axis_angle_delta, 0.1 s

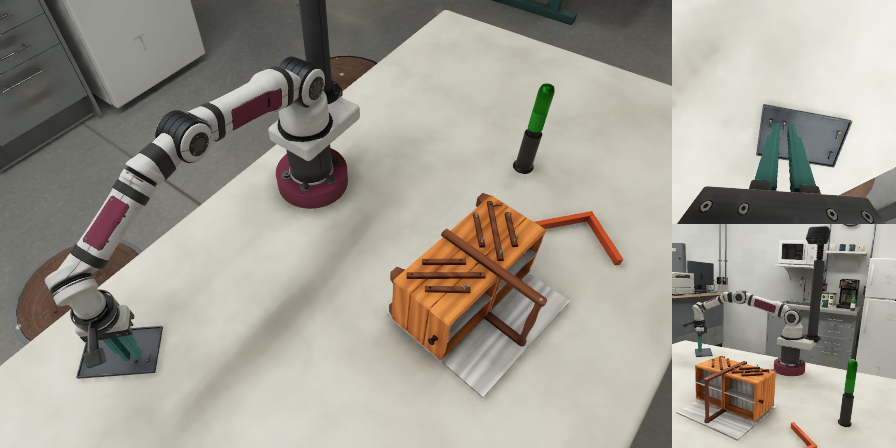R 41 -556 37, -1 0 -100, -66 -75 0, 10. Camera 645 -603 921, -44 45 -78, 77 64 -6

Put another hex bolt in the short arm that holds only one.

position: 0.0 0.0 -0.2
